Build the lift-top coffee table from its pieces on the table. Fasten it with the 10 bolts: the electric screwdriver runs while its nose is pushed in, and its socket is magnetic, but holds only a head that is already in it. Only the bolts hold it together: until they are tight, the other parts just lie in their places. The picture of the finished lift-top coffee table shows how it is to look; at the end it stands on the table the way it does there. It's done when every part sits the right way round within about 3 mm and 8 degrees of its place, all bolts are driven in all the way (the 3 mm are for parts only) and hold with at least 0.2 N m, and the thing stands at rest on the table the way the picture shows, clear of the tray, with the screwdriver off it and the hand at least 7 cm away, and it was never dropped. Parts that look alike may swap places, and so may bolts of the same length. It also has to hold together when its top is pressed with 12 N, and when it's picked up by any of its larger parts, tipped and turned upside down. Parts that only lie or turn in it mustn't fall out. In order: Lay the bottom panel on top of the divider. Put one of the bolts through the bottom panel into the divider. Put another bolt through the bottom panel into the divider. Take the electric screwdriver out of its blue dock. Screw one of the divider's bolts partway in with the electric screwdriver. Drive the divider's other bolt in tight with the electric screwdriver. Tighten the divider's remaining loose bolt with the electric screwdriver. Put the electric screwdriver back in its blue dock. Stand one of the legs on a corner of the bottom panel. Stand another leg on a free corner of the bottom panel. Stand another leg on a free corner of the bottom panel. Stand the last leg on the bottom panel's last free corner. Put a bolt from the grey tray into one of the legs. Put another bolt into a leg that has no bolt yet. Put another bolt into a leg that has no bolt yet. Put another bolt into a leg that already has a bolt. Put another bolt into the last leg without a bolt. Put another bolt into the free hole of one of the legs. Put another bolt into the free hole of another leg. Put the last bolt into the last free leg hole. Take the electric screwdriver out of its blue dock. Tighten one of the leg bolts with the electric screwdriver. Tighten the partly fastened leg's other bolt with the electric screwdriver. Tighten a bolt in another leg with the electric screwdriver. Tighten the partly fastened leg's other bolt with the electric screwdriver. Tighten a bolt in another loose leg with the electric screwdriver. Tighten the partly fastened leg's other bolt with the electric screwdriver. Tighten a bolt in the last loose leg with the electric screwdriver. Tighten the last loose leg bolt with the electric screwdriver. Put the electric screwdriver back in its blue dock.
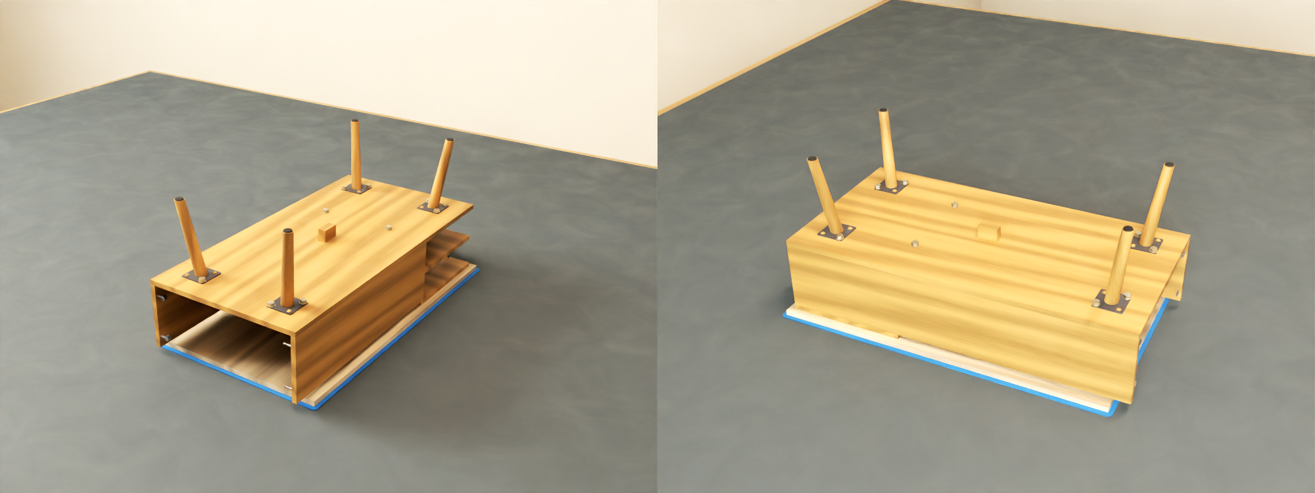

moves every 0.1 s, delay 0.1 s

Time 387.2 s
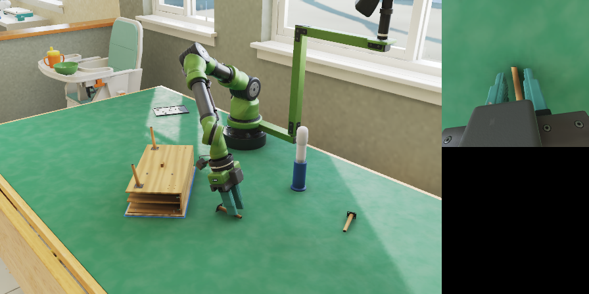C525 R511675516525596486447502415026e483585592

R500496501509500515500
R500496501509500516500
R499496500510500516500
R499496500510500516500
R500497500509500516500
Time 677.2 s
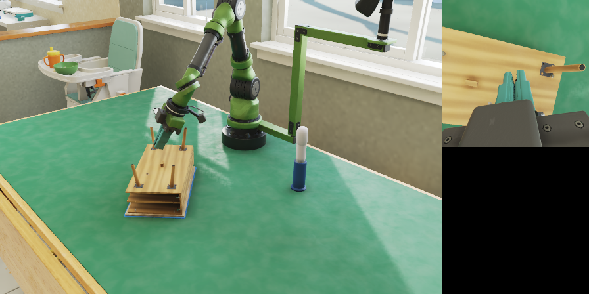C525 R449652574464593506463479591006e507554622

R484500511503489477500
R484500511502488477500
R484501513501488477500
R486502513500490481500
R490504512500494488500
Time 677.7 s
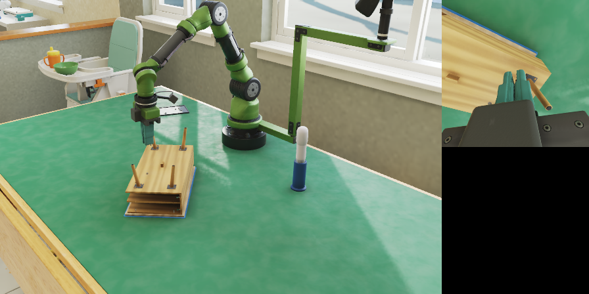C525 R441653580503600505441497581006e492559622

R496507510500497495500
R502509508
R505509506
R504507504
R502504502
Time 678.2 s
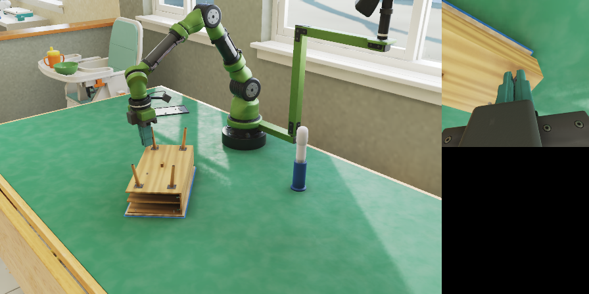C525 R441657584507600505439500579006e490560622

hold
R500500500500500499500
hold
hold
hold
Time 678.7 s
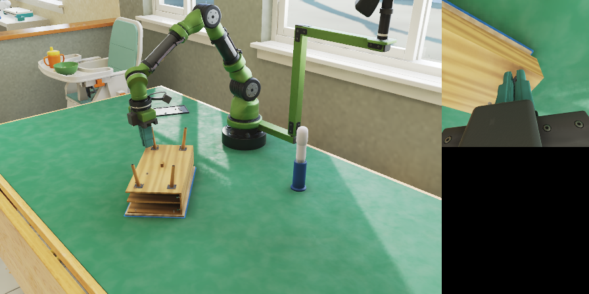C525 R441657584508600505439501579006e489560622

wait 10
R501501500501500501500
R501502500502500502500
R500503500503499502500
R500503500503500502500
R500503500502500502500
R500502500501500501500
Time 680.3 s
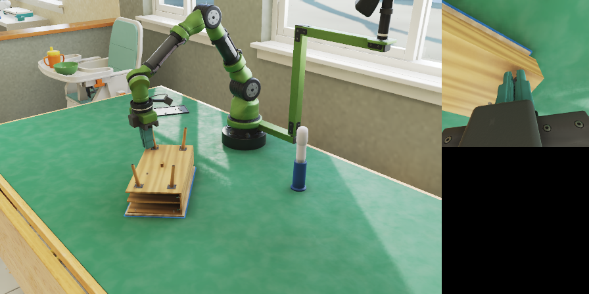C525 R442658584505599509439495579006e490560621

R500502500
hold
R500501500
hold
hold
hold
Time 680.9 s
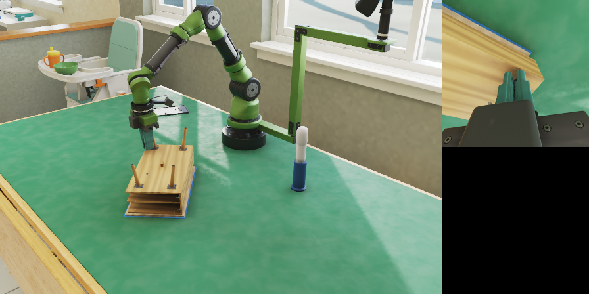C525 R441659584504599510439495579006e490561621

R500501500
hold
R500502500
R500502499
R501503500
R501502500
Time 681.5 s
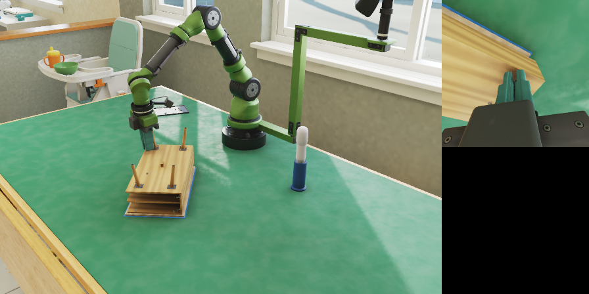C525 R442660584504599510439495579006e489561620

R501502500
R500502500
hold
R501502500
hold
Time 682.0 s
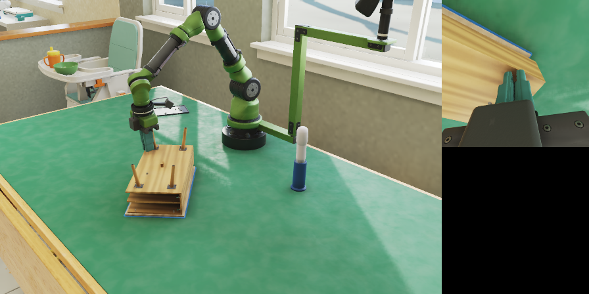C525 R441660584504599510439495579006e489561620

hold
hold
R501502500500500499514
R501501500500500499505
R501500500
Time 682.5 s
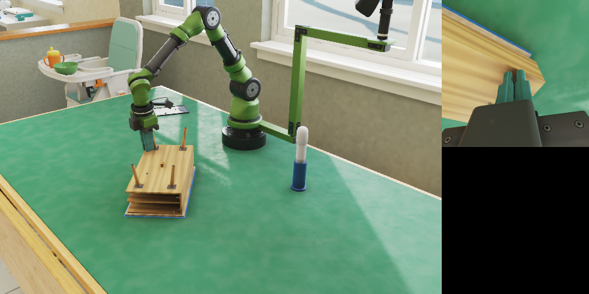C525 R441660584505599510439495579006e489561620

hold
hold
R500499500
hold
hold
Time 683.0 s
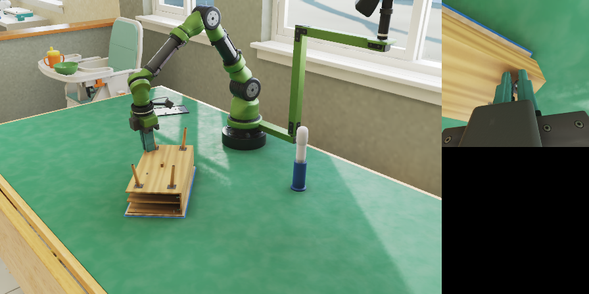C525 R442660584505599510439495579011e489561620

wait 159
R498498499
R496495497
R494492496
R493490497
R491492504500502501500
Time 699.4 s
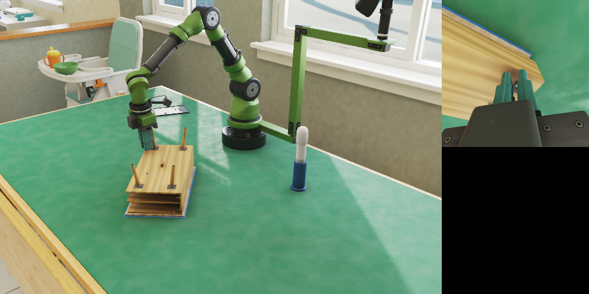C525 R440658583505599510439495579011e489561620

R490496515499506501500
R487501529498516502500
R486505539498526504500
R487505541497534505500
R489503539496538504500
